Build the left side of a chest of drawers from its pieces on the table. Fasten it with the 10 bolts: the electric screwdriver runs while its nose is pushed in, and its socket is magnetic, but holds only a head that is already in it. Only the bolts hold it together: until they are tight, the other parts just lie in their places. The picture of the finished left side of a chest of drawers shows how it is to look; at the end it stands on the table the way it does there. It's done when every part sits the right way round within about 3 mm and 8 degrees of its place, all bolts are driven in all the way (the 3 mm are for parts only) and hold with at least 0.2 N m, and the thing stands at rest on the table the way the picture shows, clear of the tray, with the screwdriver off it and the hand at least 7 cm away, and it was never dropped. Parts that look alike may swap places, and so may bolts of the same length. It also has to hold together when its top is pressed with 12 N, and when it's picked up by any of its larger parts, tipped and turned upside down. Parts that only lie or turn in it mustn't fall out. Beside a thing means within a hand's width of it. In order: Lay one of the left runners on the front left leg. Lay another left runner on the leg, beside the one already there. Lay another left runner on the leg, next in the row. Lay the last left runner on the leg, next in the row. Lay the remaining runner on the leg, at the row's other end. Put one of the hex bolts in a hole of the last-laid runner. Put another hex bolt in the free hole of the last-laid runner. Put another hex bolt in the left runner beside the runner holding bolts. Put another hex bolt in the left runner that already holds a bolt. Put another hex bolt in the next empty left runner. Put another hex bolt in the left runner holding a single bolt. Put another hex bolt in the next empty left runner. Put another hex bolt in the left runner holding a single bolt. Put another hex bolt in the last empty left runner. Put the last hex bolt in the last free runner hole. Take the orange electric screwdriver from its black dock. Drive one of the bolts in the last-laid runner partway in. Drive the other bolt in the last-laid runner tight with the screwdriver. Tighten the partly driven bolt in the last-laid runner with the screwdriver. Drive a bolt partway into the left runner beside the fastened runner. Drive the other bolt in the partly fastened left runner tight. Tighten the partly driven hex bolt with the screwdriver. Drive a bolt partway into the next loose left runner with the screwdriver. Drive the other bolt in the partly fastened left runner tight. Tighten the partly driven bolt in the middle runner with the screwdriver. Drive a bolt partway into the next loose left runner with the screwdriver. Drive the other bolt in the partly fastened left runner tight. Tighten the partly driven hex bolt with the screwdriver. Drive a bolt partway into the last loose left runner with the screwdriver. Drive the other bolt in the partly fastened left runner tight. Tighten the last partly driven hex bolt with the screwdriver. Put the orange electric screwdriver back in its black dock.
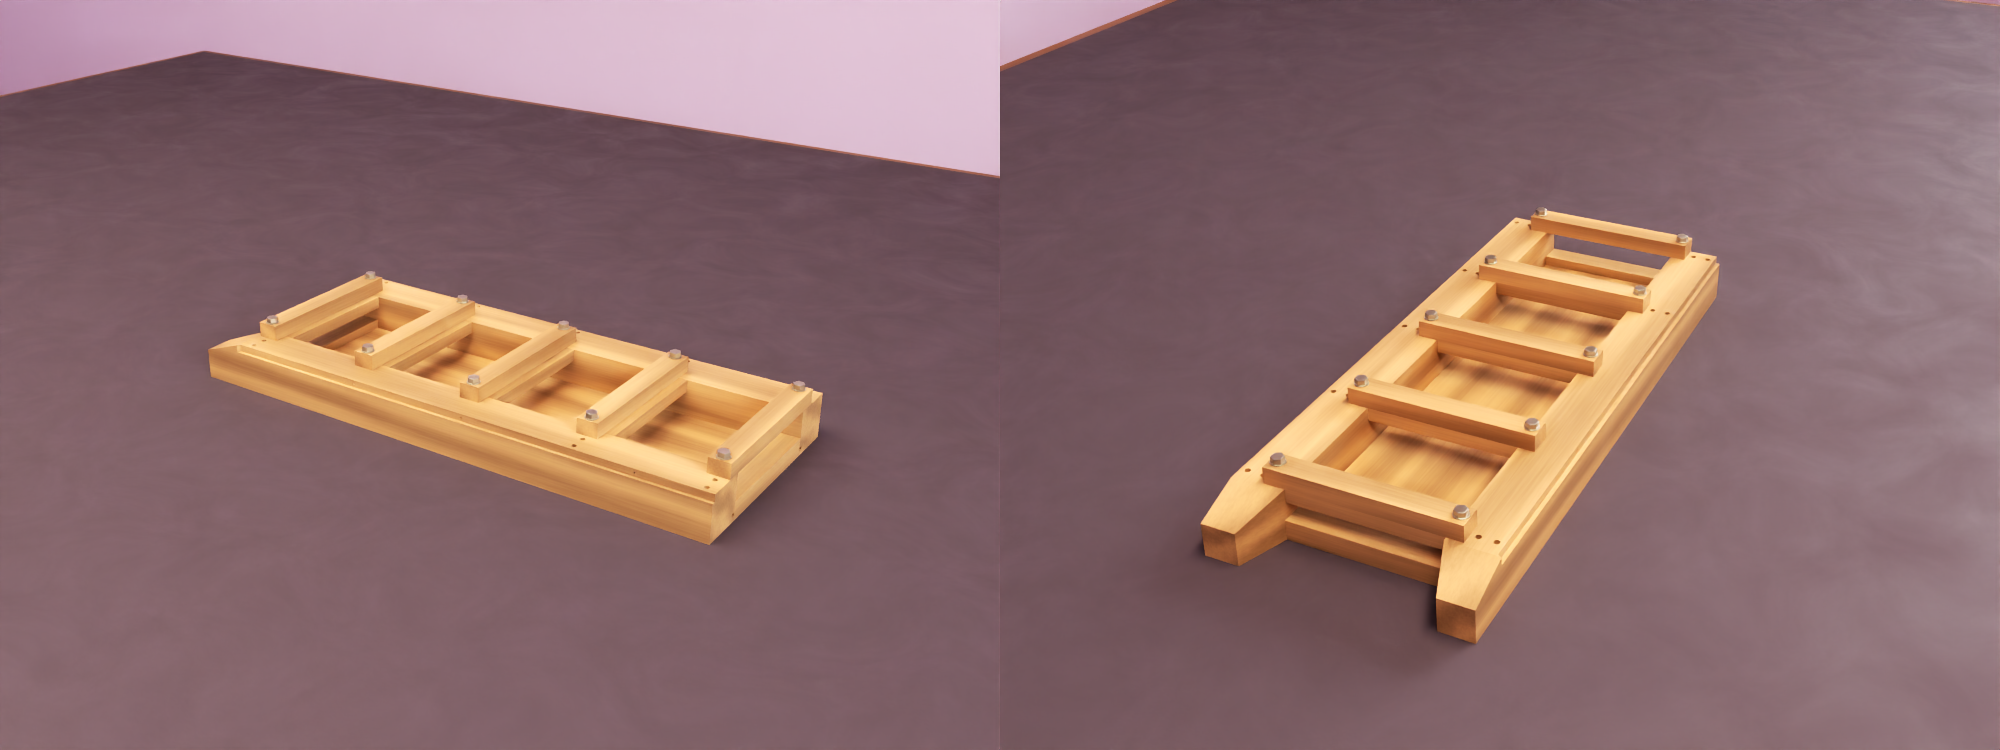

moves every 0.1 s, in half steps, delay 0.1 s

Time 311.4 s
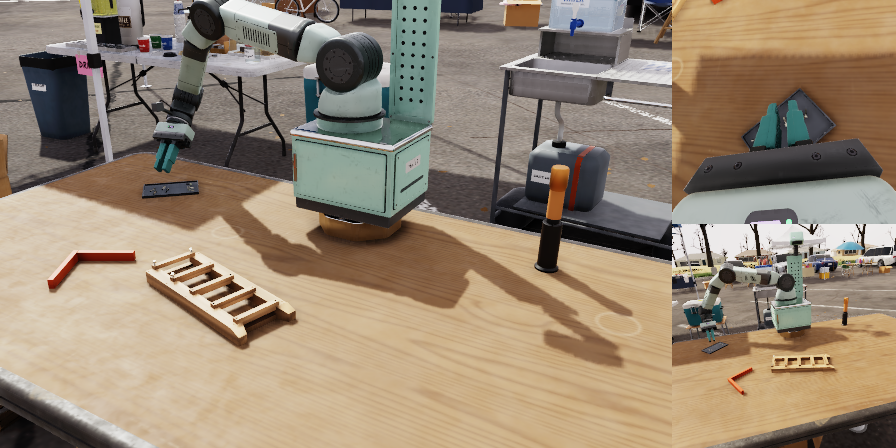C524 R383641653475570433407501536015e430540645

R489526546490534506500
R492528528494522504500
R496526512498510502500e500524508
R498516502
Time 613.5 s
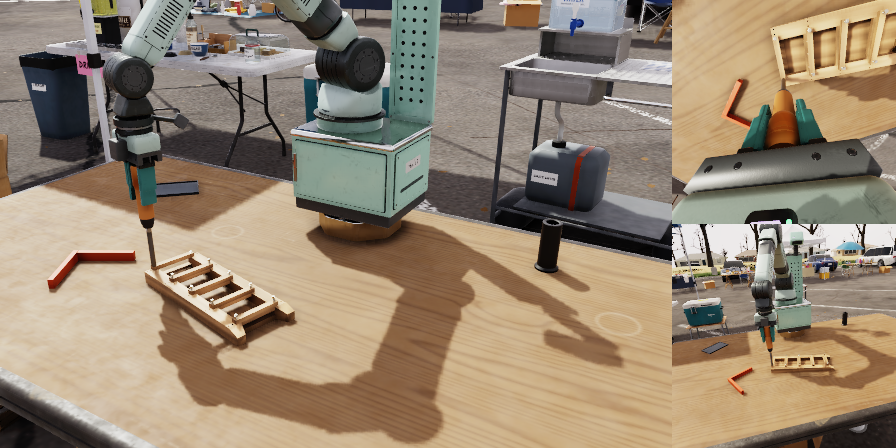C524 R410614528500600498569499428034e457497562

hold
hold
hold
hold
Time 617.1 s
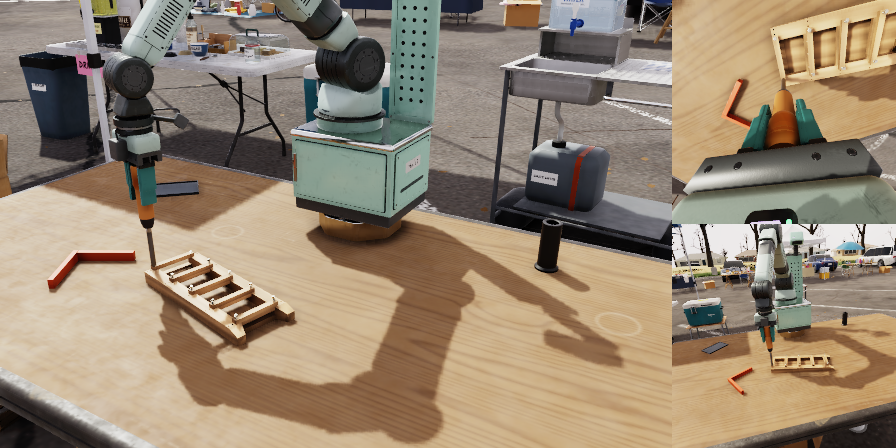C524 R410614528500600498569499428034e457497562

hold
hold
hold
hold
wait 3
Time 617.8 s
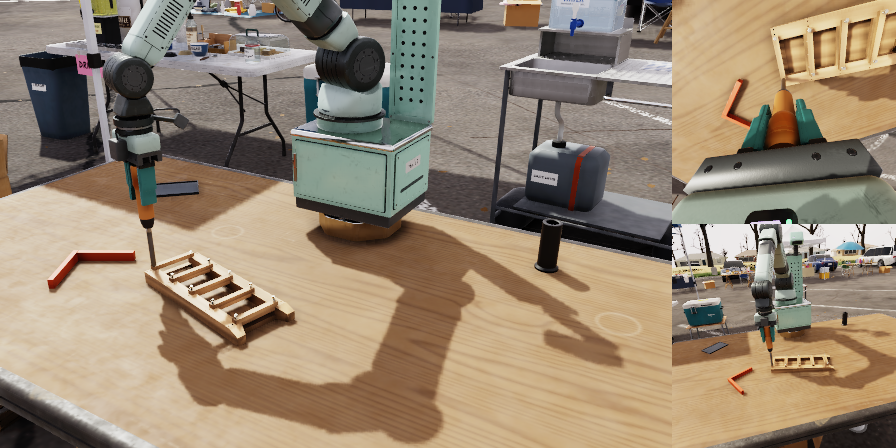C524 R410614528500600498569499428034e457497562

R500508500500500502500
R504502494506500506500
R510498486512500510500
R518500476520500516500
R522504468526500520500
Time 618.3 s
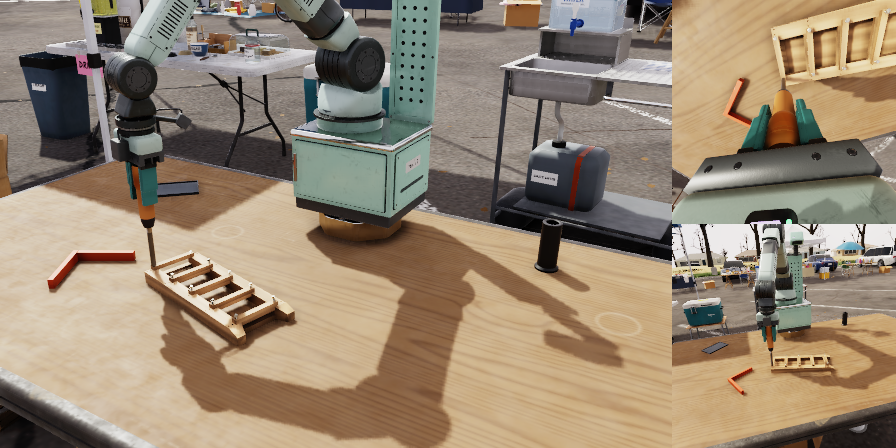C524 R411613526496600503569505428034e460497559

R524510464528500520500
R525512462528500522500
R526514464526500522500
R522514468522500518500
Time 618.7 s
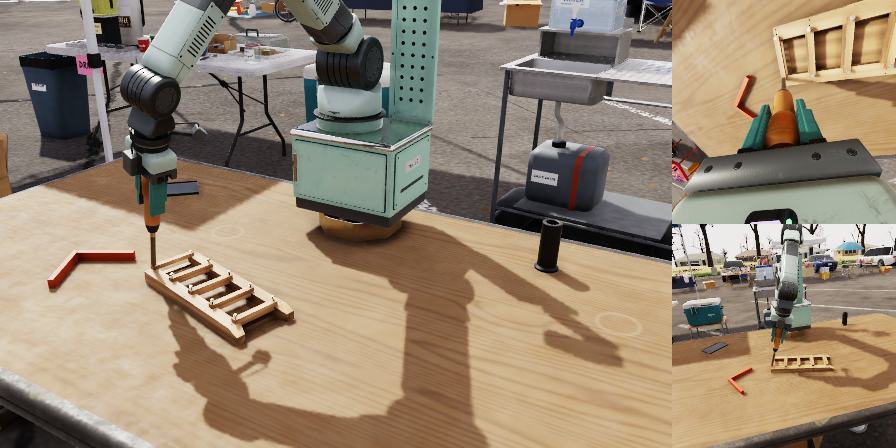C524 R416615519480595525566531432034e474502542

R516506478514500512500
R508496486504500504500
R502482494496500496500
R504472496492500494500
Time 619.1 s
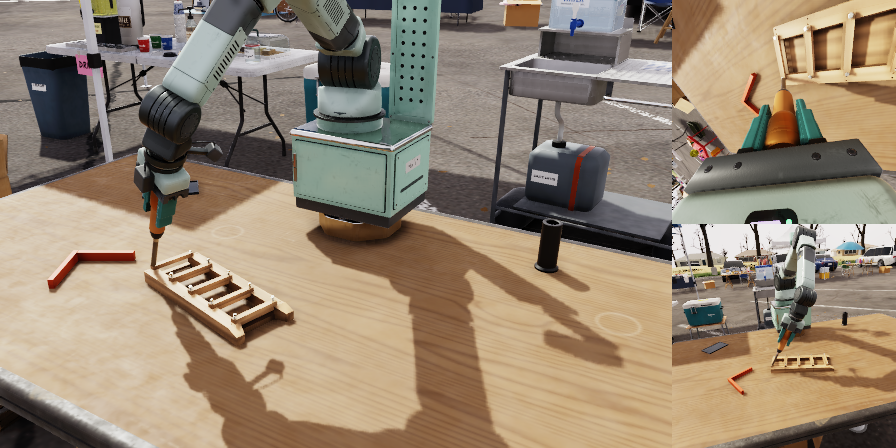C524 R420616514472589535562545436034e481508533

R502470498484500488500
R502474498476500482500
R500478500472500480500
R500484500472498480500
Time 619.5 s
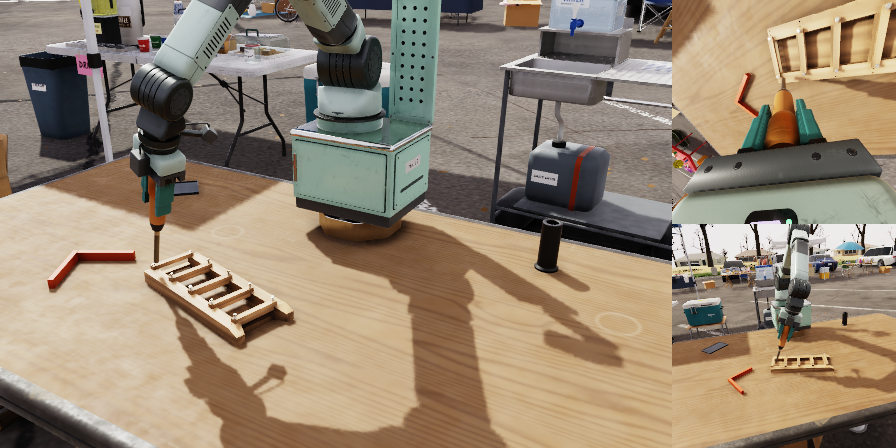C524 R420611514480595524566531432034e477501541

R498488502472498480500
R498492502474500482500
R498498500480500486500
R500502500488500490500
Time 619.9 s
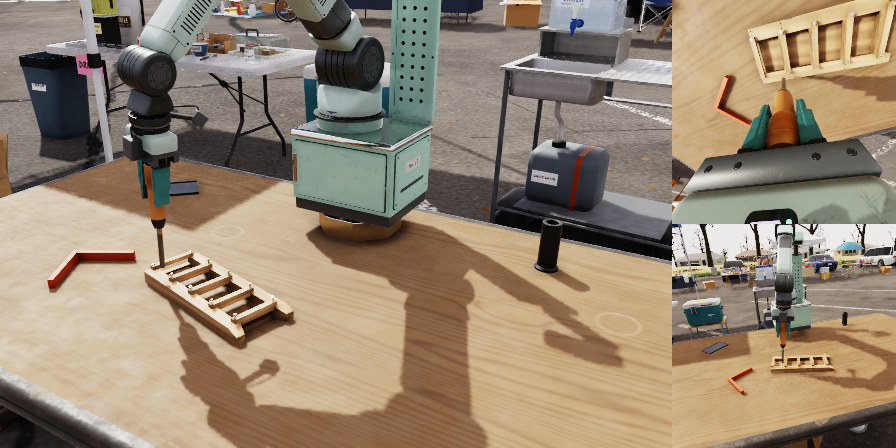C524 R420608514494600504569507428034e468495553

R500502502494500496500
hold
hold
hold
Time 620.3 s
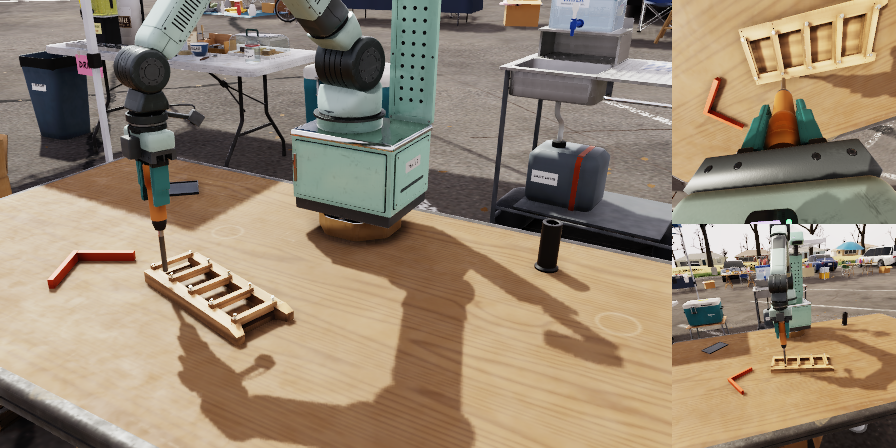C524 R420609514499600498569499428034e465495556

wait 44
R502500502
R508502506
R510504508
R510504508
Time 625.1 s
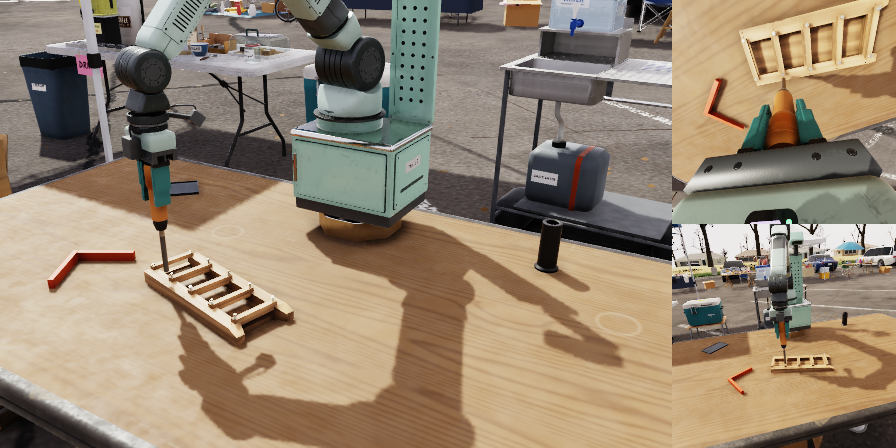C524 R421609515499600498569499428034e466495556

R506502506
R502500502
R500500500
hold
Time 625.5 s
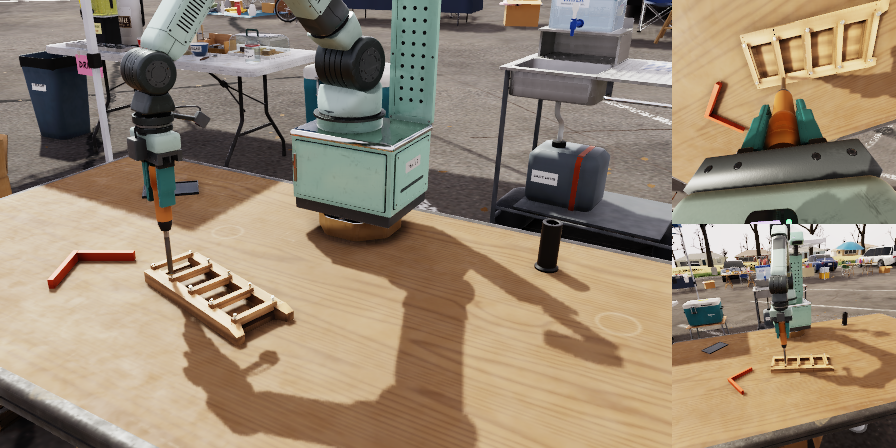C524 R422610516499600498569499428034e466494557

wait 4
R500500500
R500502500
R502502500
R502502500
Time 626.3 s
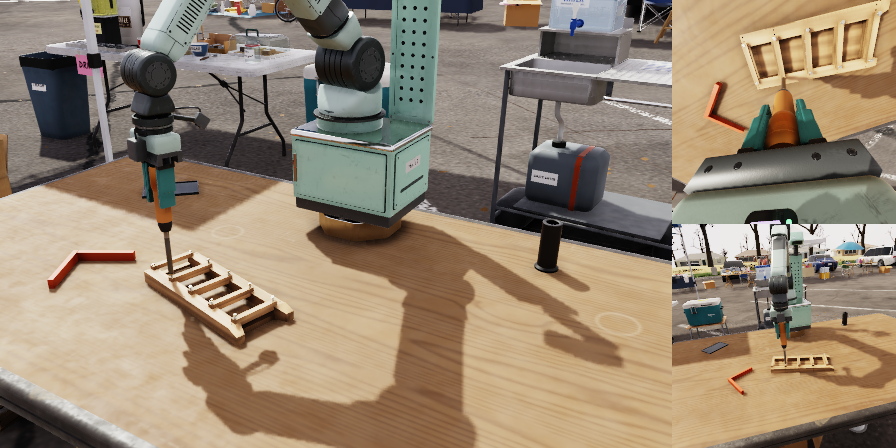C524 R422611516499600498569499428034e466494556

R500502500
R500502500
R500502500
hold
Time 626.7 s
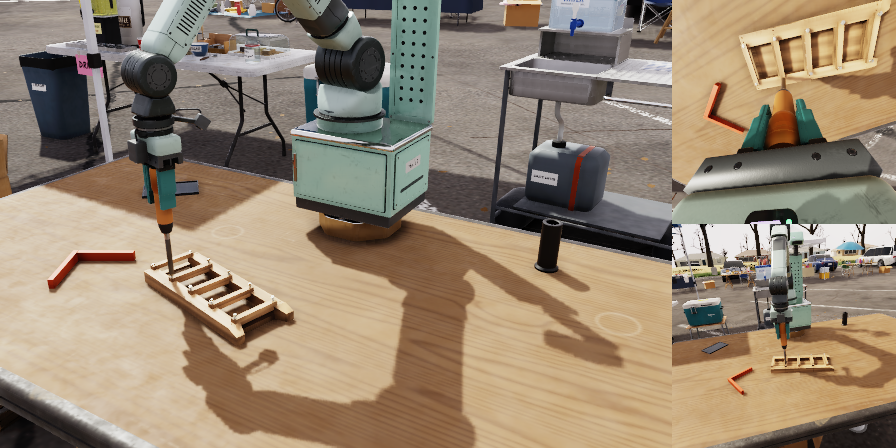C524 R422611516499600498569499428034e466495556

hold
hold
hold
hold
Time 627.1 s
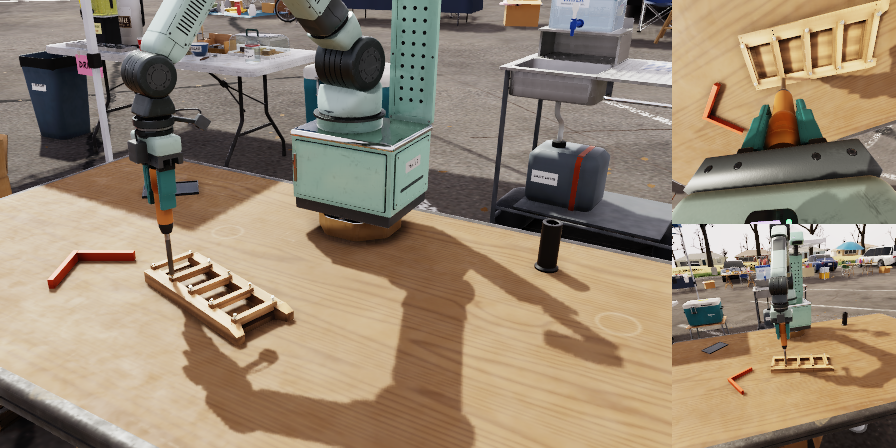C524 R422611516499600497569499428034e465495556

hold
hold
hold
R498504502
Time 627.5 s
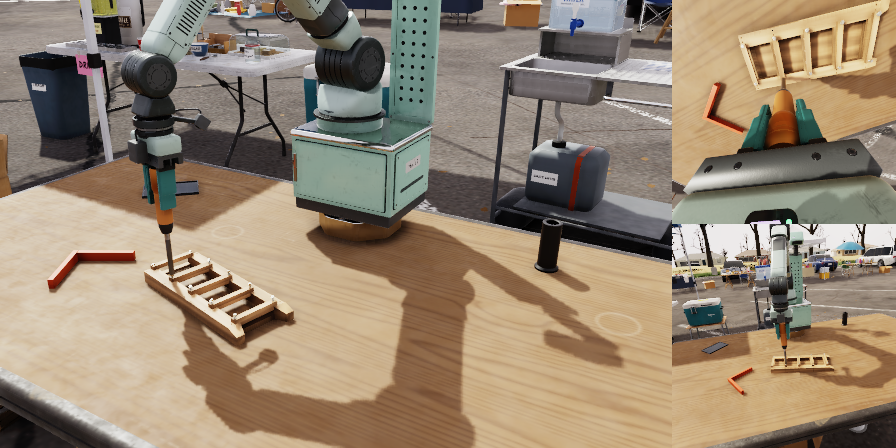C524 R422611516499600497569499428034e465495556

R498506502
R500508502
hold
R498506502
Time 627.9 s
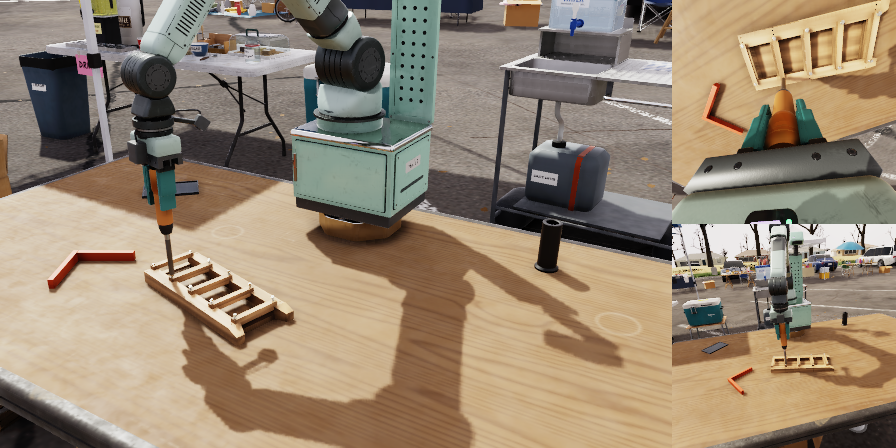C524 R422612516499600497569498428034e465495556

R498508502
hold
hold
R498508504
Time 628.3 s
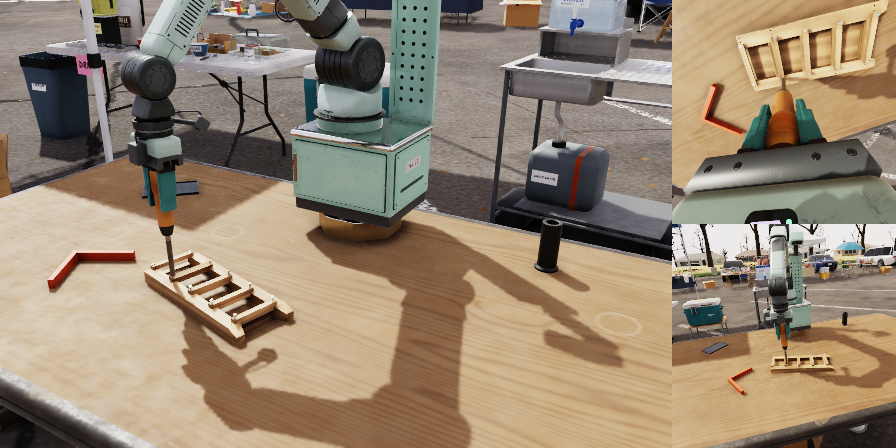C524 R423612515500600497569497428034e464495556

hold
hold
R498508502
hold
